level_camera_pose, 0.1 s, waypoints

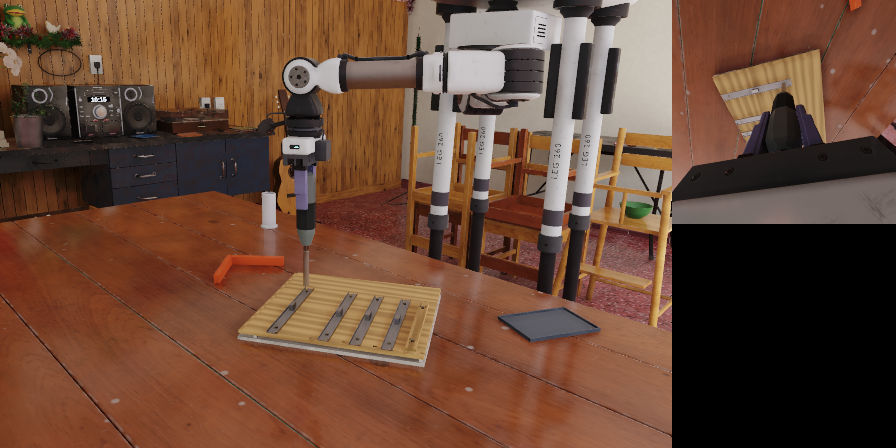R -53 235 1010, 1 100 0, 27 0 96, 34. Base. Camera 439, 0 27 96, 100 -2 0
R487559503501600500527500596034 B500500500

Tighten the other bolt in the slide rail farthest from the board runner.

R487560503502600499527500596000
